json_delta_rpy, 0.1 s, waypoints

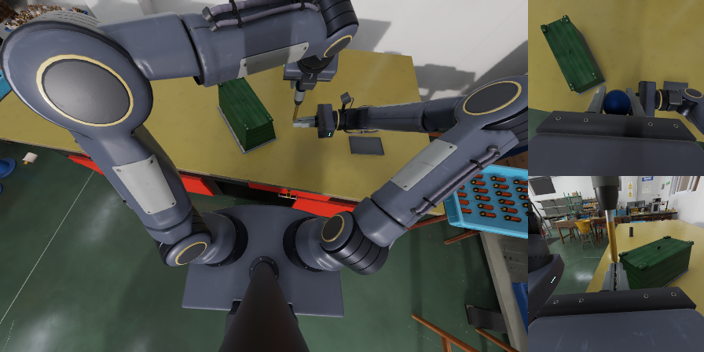R 452 -92 970, 0 99 -15, 100 0 0, 2. L 461 -81 1120, 49 -1 -87, -1 -100 0, 35. Base. Camera 31 1 1470, 39 2 -92, 5 -100 0

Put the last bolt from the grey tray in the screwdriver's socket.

{"right": {"position": {"x": 0.2, "y": 0.4, "z": 0.3}, "rotation": {"roll": -0.2, "pitch": -0.2, "yaw": 0.0}, "grip": 0.00}, "left": {"position": {"x": -0.1, "y": -0.2, "z": -0.5}, "rotation": {"roll": 0.1, "pitch": 0.0, "yaw": 0.0}, "grip": 0.00}}
